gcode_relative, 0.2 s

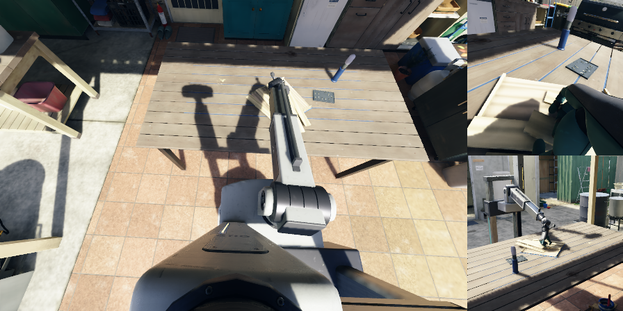R 820 -115 27, 39 16 -91, 24 -97 -7, 25, tips 16 18 106, 16 79 105, 6 36 87, -9 32 78, -18 32 70. Base. Camera 10 173 884, 36 1 -93, 3 -100 0

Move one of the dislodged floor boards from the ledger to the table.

G91 G1 X-1.1 Y-0.4 Z-0.6 A-1.4 B5.8 C0.2 S24.7
M100 (ring) 0.0 -0.9 0.8
